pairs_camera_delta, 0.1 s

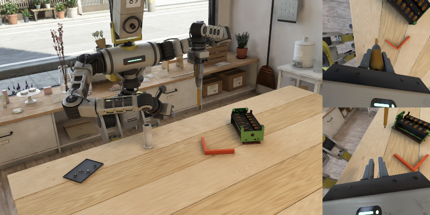R 44 32 1443, 53 26 81, 83 6 -56, 14. L 174 -154 1478, 4 92 40, 39 35 -85, 29. Base. Camera 760, -5 -92 -40

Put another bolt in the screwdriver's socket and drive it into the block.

R: position x=-50 y=+11 z=-24 rotation rx=-6.4 ry=-1.4 rz=+1.3 grip=+2 | L: position x=+0 y=-1 z=+0 rotation rx=+0.0 ry=+0.2 rz=+0.0 grip=-10 | base forward=+0 left=+0 turn_left=+0.0
